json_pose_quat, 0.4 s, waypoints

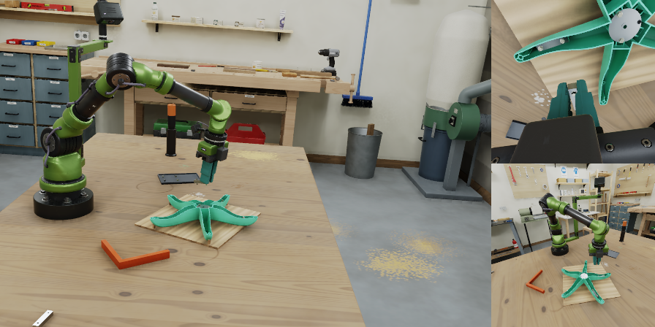R 420 62 108, -14 8 -99, -52 -85 0, 11. Camera 527 -1404 626, 1 95 -30, 100 2 7
{"arm": {"position": [0.420, 0.062, 0.108], "rotation": [0.021, -0.959, 0.272, 0.079], "gripper": 0.011}}

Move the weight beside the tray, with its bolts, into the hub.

{"arm": {"position": [0.427, 0.004, 0.115], "rotation": [0.020, -0.913, 0.405, 0.049], "gripper": 0.000}}
